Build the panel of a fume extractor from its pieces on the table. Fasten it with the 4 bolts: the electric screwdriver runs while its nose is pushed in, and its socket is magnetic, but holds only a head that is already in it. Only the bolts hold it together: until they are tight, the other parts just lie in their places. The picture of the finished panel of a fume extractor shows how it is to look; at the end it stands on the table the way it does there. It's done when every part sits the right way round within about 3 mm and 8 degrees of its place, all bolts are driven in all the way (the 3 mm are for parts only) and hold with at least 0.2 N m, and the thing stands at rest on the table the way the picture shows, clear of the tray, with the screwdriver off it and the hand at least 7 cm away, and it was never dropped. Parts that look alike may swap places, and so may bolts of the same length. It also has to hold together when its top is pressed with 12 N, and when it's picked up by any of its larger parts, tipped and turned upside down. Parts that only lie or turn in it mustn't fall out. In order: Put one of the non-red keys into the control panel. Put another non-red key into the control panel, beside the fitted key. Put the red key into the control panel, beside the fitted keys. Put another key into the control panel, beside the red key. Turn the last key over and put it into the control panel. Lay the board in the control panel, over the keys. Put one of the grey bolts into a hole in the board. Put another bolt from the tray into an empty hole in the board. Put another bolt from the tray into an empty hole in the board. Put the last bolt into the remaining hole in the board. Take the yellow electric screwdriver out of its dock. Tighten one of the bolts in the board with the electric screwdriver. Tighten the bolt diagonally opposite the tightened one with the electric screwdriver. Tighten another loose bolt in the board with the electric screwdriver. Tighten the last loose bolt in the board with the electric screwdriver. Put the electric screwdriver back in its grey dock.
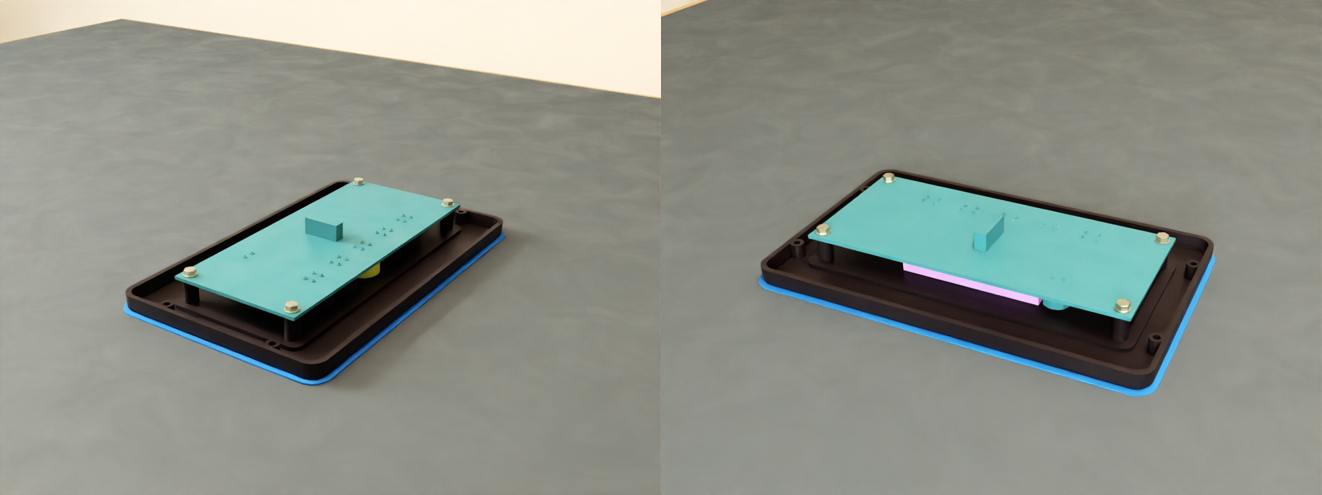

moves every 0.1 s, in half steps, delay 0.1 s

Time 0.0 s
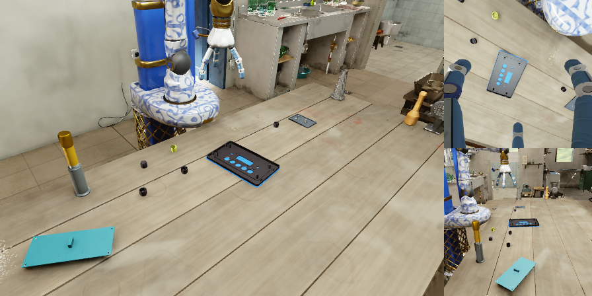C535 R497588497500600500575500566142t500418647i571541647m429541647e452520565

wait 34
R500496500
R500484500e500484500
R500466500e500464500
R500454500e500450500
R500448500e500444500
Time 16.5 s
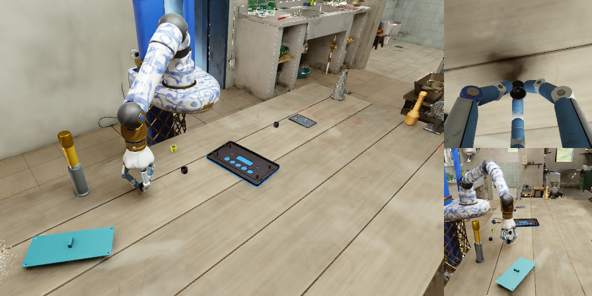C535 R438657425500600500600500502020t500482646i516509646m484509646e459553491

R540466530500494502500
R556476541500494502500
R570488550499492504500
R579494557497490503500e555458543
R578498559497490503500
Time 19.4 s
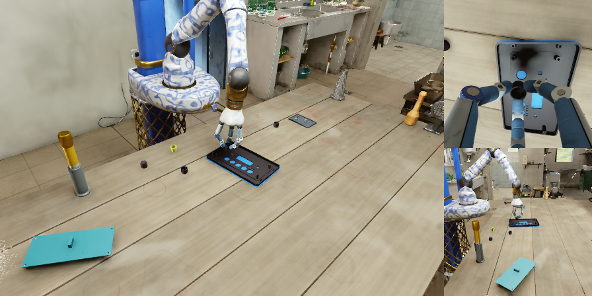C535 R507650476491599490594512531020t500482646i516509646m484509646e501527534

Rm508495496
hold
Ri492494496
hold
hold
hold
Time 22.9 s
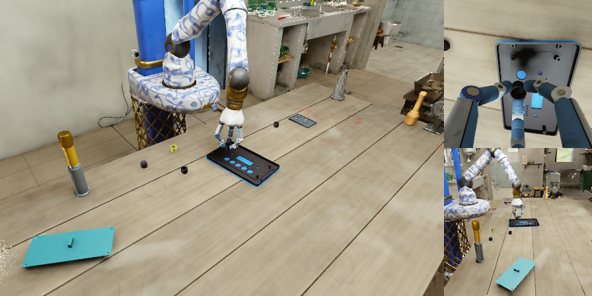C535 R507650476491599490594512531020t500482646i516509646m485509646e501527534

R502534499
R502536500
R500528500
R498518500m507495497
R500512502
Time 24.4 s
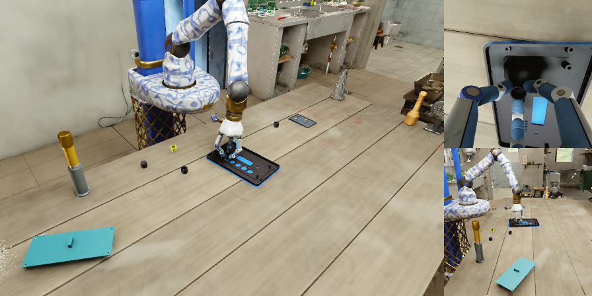C535 R508662476491599490594512531020t500482646i516509646m484508646e504533529

R497500497508500494500
R497500497508500492500
R498502500508500492500
R497502497510500492500
R499502496508500494500
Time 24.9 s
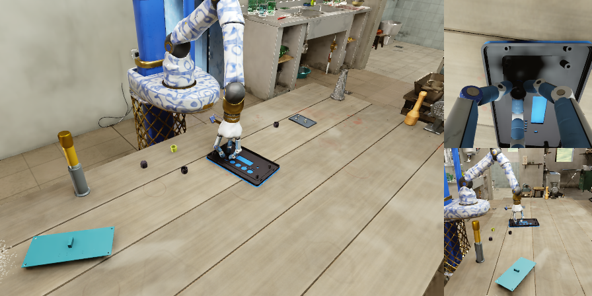C535 R507662476496600496595505531020t500482646i516509646m484508646e499533524

R499502496505498495500t500508497
R498502500
R498502500500500498500
hold
hold
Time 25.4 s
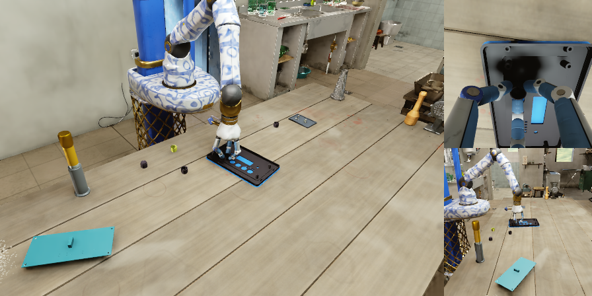C535 R507663475500600501595500532020t500482646i516509646m484508646e496533520

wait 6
Rt500506497i493496497m506497497
Rt500502499i498499499m502499499
Rt500499500i501500500m499500500
Rt500499500i501500500m499500500
Rt500498500i501501500m498501500
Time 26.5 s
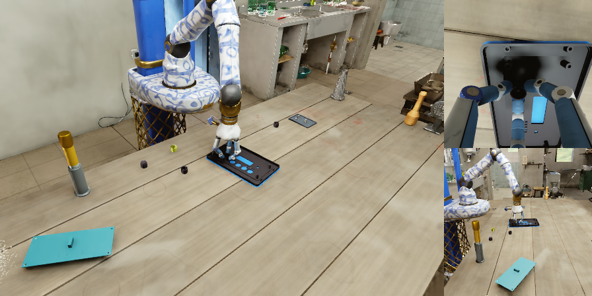C535 R507663475500600501595500532022t500482646i517509646m484509646e496533520

Rt500498500i502501500m498501500
Rt500495500i504503500m496502500
Rt500495500m496502500
Ri503502500m497502500
Rm498502500
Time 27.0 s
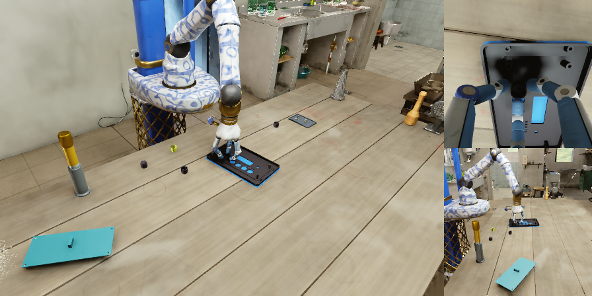C535 R507663475500600501595500532031t500476646i521512646m480511646e496533520

Rt500499500
R500492500
R500482500
R502468500
R502462500
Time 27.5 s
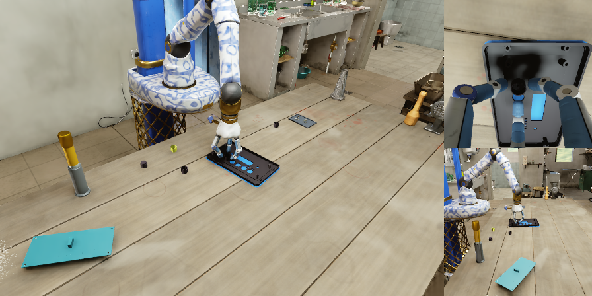C535 R507660475500600501595500532035t500474646i522513646m478513646e495532521

R500466500
R500476500
R500486500
hold
hold
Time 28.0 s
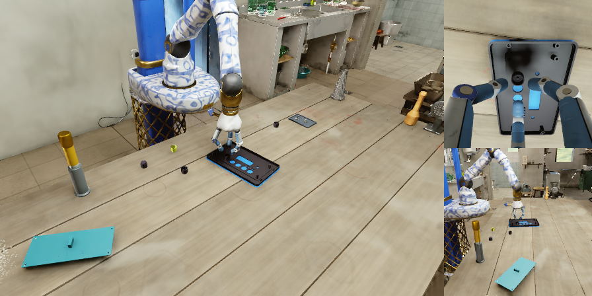C535 R507653476500600500595500532035t500474646i522513646m478513646e494527525

hold
hold
hold
hold
hold
R500500500
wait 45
R503500503t500495500i505503500m495502500
R509500513
R520500526
R533502541
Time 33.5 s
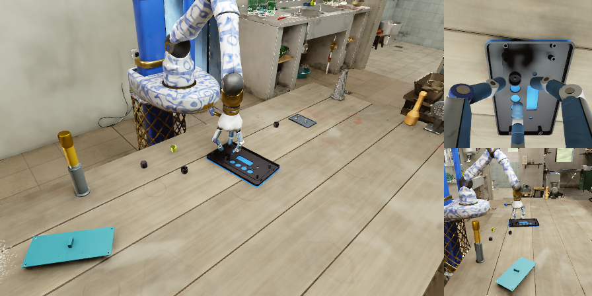C535 R509654477500600500595500532044t500470646i526515646m474515646e494527525

R546502557e527494540
R559500568
R566498574
R566498574
R566500576
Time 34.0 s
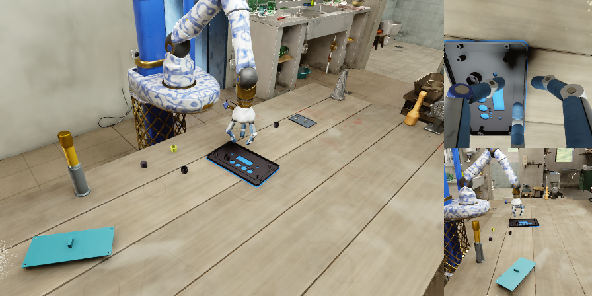C535 R521654492500600500595500532046t500470646i527516646m473515646e501526536

R567500578
R567498580
R567496578e526504560
R566496576
R567500578
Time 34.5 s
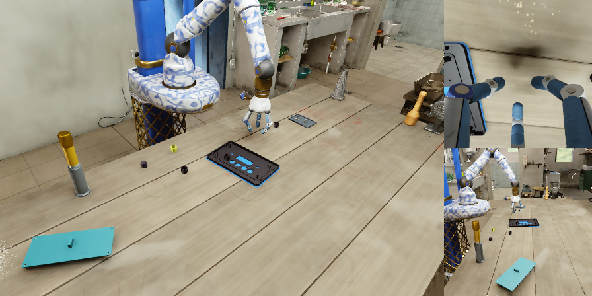C535 R541653515500600500595500532046t500470646i527516646m473515646e508526550

R569500579
R571500577
R569500573
R558500564
R549500553
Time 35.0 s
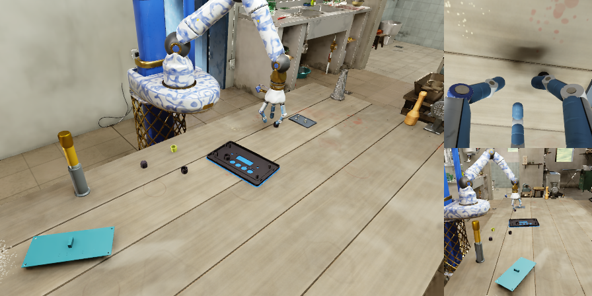C535 R558653533499600500595501532046t500470646i527516646m473515646e514529564

R534500539e512512528
R521500524
R508500510
hold
hold
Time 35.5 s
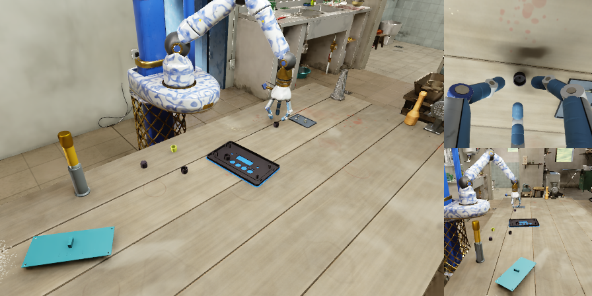C535 R566654543499600500595500532046t500470646i527516646m473515646e517532570

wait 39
R500502500
R502508500
R501516502
R501526502
R501532502
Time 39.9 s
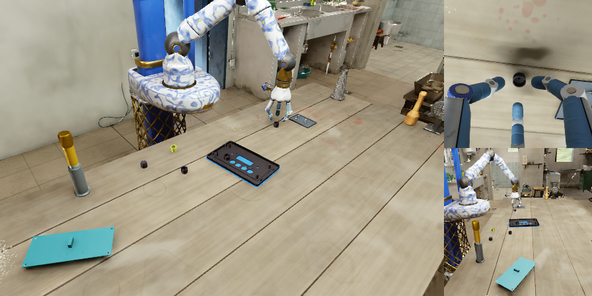C535 R566655543500600500595500532046t500470646i527516646m473515646e518533570

R500530500
R500524500
R500518500
R502510500
hold
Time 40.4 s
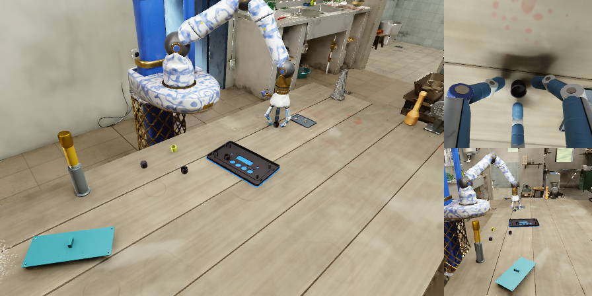C535 R566662543500600500595500532046t500469646i527516646m473515646e521538569

hold
R498500500t500503500i497498500m503499500
Rt500508500i492495500m508496500
Rt500511500i490494500m510495500
Rt500511500i490494500m510494500
Rt500505500i495498500m505497500
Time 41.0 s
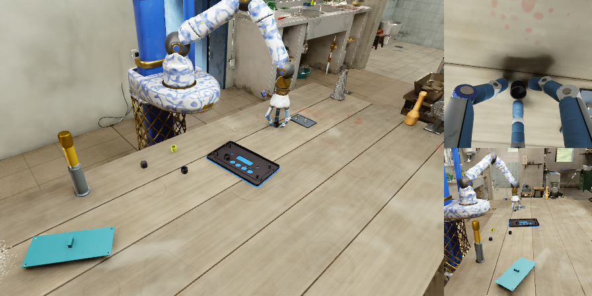C535 R566663543500600500595500532032t500477646i521512647m479512646e521538569

Rt500503499i495497498m505497498
Rt500505497i491495495m508495495
Rt500507496i489494494m510494494
Rt500507497m509495496
hold
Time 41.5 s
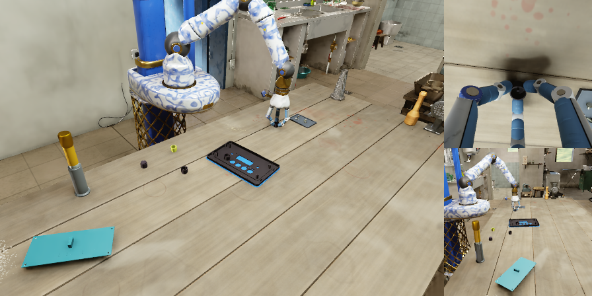C535 R566663543500600500595500532020t500482646i516509646m484509646e521538569

hold
Ri491495496
Ri491494496
hold
hold
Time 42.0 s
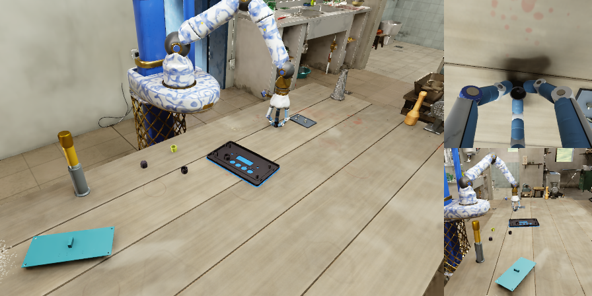C535 R566663543500600500595500532020t500482645i516509646m484509646e521538569

hold
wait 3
R500496500
R500488500
R500478500
R498466500
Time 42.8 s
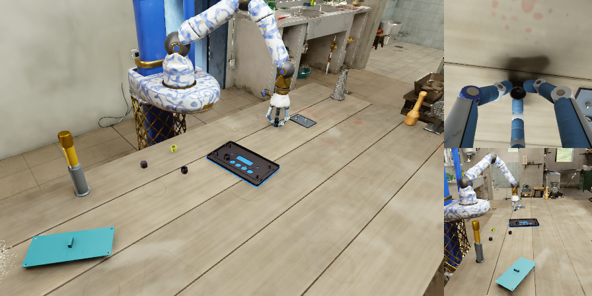C535 R566662543500600500595500532020t500482646i516509646m484509646e520537569

R491458494
R482456481500500502500
R471464466
R460474447497500503500e481478485
R448488434
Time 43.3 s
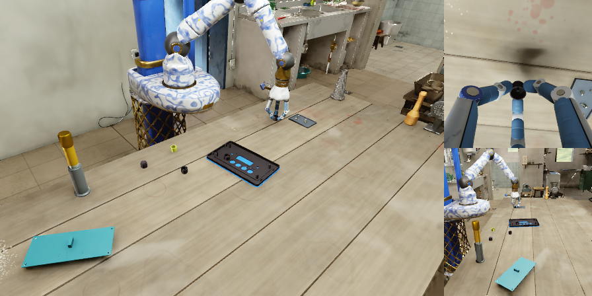C535 R563652539499600500595500532020t500482646i516509646m484509646e515530568

R442498426497500503500
R442502420497500503500
R441500415495500505500
R443498416e490498465
R440498419497500503500
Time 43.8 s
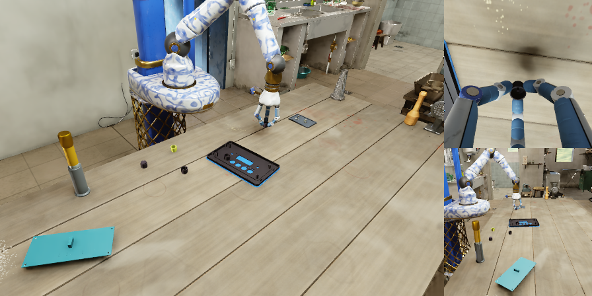C535 R549651521497600498595503532020t500482646i516509646m484509646e511527558

R441498422495500503500
R446498421495500503500
R446500421495500505500
R445502424
R442500426497502503500
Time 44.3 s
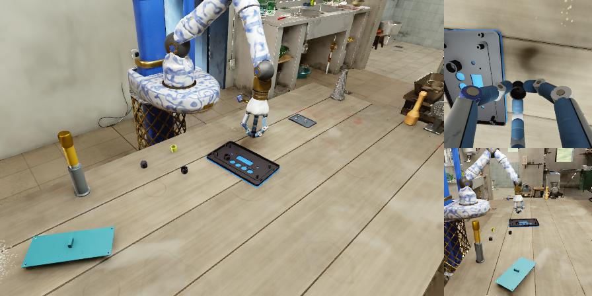C535 R534650499495600494595507532020t500482646i516508646m484509646e508527547

R439502423495502503500i492494496
R439504423495500503500e492512459
R445506431497500503500
R459504442497500503500
R471502460i491495495
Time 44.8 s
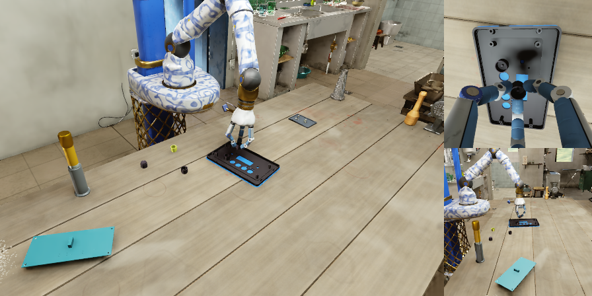C535 R517652477492599492594511531020t500482646i516508646m484509646e504529535

R483500477
hold
R499498498498500500500i491495496
hold
hold
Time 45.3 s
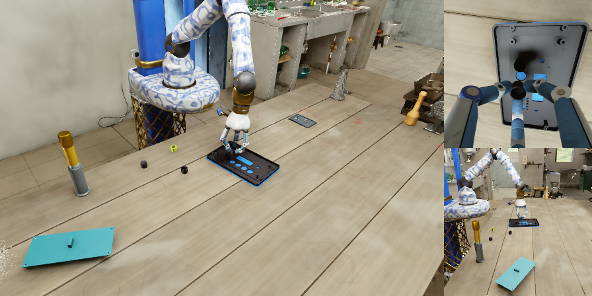C535 R513652471491599491594512531020t500482646i516508646m484509646e503530531

hold
hold
Rt500507497
Rm508495496
hold
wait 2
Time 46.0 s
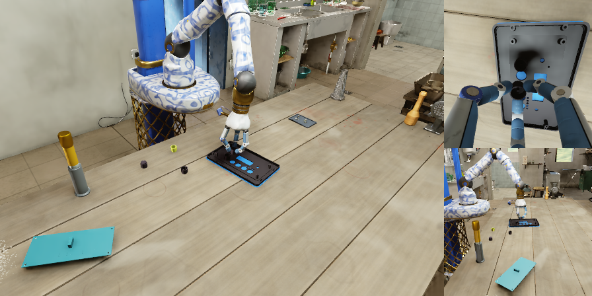C535 R513652471491599490594512531020t500482646i516508646m484508646e503530531

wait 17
Ri492494496
hold
hold
hold
Ri491495496
hold
hold
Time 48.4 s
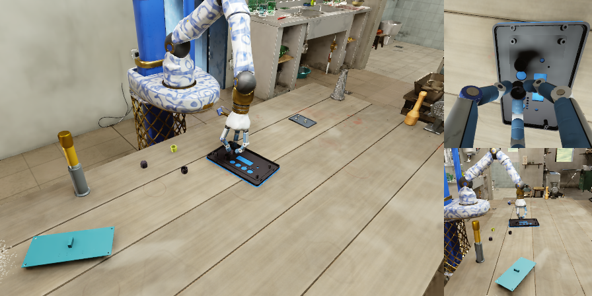C535 R513652471491599490594512531020t500482646i516508646m484508646e503530531

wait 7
R500504500
R500512500
R502522499
R502532500
R501534502
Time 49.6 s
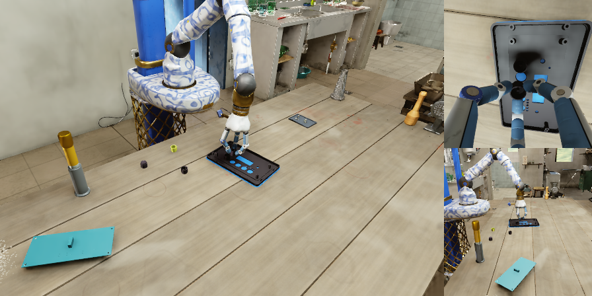C535 R513653471491599490594512531020t500482646i516508646m484508646e504532530

R500526500
R498516500
R496508499
R498506500
R498506500
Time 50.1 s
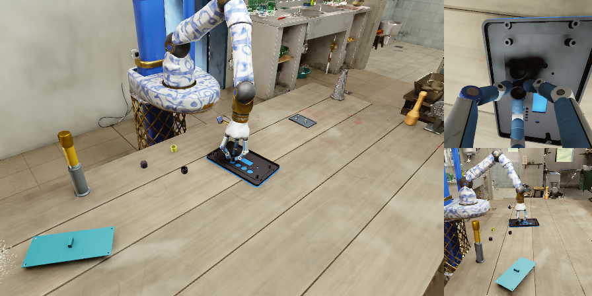C535 R513660471491599490594512531020t500482646i516508646m484508646e505535527

R500506500
hold
R501502502
hold
R501500502
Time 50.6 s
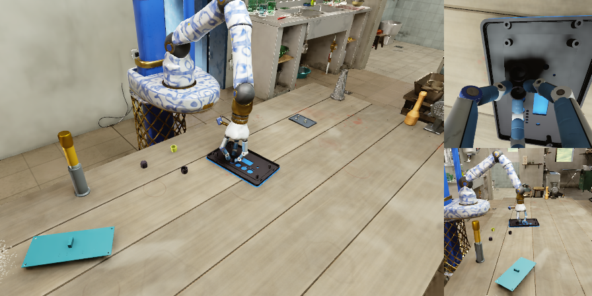C535 R513662471491599490594512531020t500482646i516508646m484508646e505536527

hold
R500500500502500499500
R499500498505500495500
R497500497508500494500
R497502497508500492500
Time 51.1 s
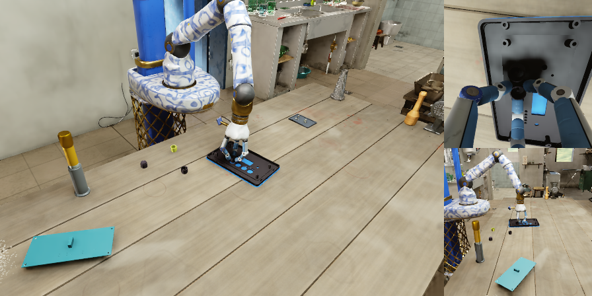C535 R513662471492599492594510531020t500482646i516508646m484508646e504536525

R497502497508500492500
R497502497510500492500t500508497
R497502495508500494500
R499502496505500495500
R500502498
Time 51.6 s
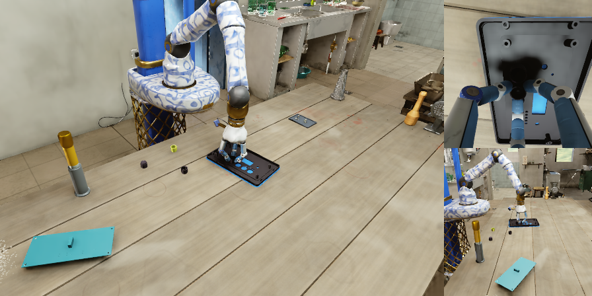C535 R512663471499600500595501532020t500482646i516508646m484509646e499536519

R500502500
R500502500
hold
hold
hold
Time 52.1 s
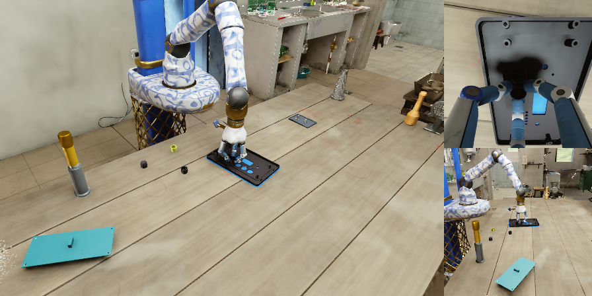C535 R512663471500600501595500532020t500482646i516508646m484509646e498536518

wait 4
Rt500507497i492495496m507495497
Rt500503499i496498499m503498499
Rt500499500i501500500m499500500
Ri501500500
Rt500498500i501501500m499501500
Rt500498500i502501500m498501500
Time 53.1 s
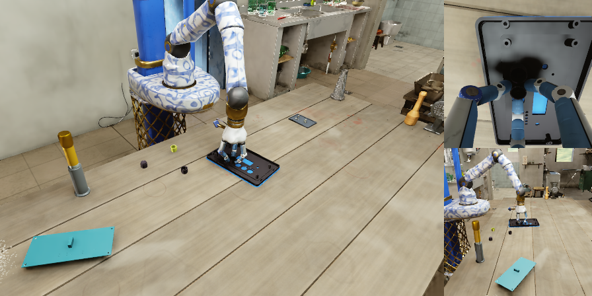C535 R512663471500600501595500532023t500481646i518509647m483509646e498536518

Rt500496500i503502500m497502500
Rt500495500i504503500m496503500
Rm496502500
Rm497502500
Ri501501500
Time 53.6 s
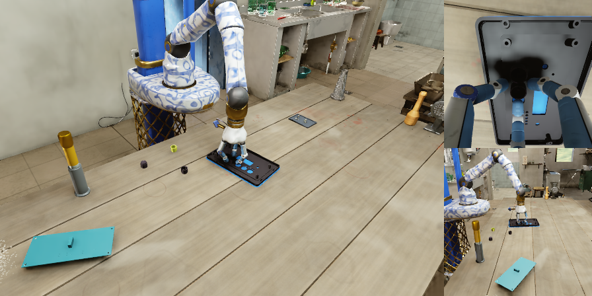C535 R512663471500600501595500532034t500475646i522512647m479512646e498536518

R500494500t500499501
R500486502
R500474502
R500464500
R500464500
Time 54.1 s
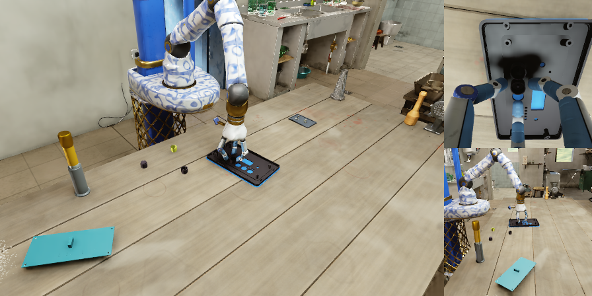C535 R512660471500600501595500532036t500474647i522513647m478513646e497534520

R500474502
R500484500
hold
R500498500
hold
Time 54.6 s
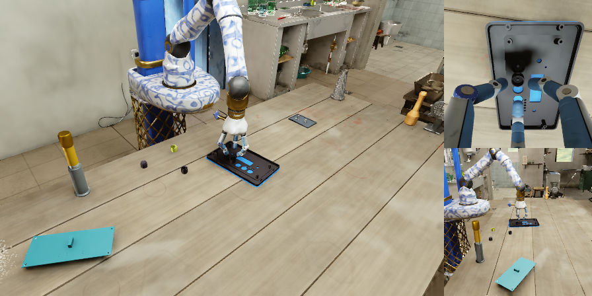C535 R512654471500600501595500532036t500474647i522513647m478513646e496531522

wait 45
R494500499t500496500i504502500m496502501
R484500498500502500500t500495500i505503500
R466500498500504500500m496502500
R443500498500506500500e481490495
R425500496500508500500
R411500494500510500500
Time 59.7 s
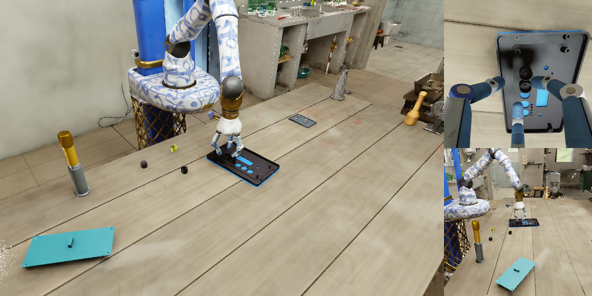C535 R505654471500600501596500529046t500469647i527515647m474515647e493529521

R399500493500512500500
R397496493500512500500
R399492491500510500500
R406494495500510502500
R420498497500508502500
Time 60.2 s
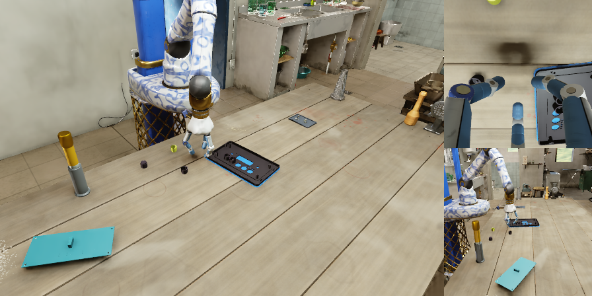C535 R482654469501600500598499520046t500469647i527516647m473515646e479525517

R445498497500506500500
R467500498
R488500499
hold
hold
